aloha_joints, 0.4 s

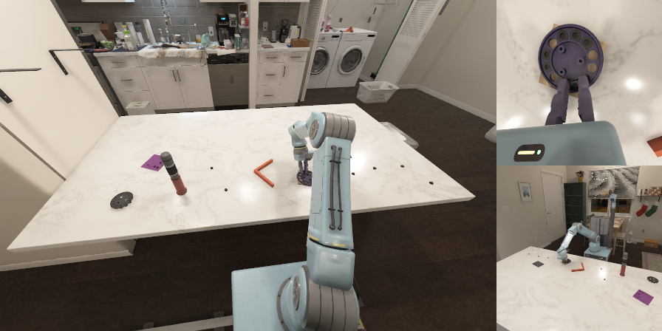R joints 18 53 9 77 -49 98 -44, 564 -160 794, -52 -10 -85, -20 98 0, 16. Torso joints 405. Base. Camera 21 175 1396, 71 -8 -70, -12 -99 0
[0.318, 0.922, 0.163, 1.343, -0.855, 1.714, -0.767, 0.22, 0.405, 0.000, 0.000, 0.000]

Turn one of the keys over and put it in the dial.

[0.319, 0.928, 0.162, 1.344, -0.852, 1.704, -0.761, 0.12, 0.405, 0.000, 0.000, 0.000]
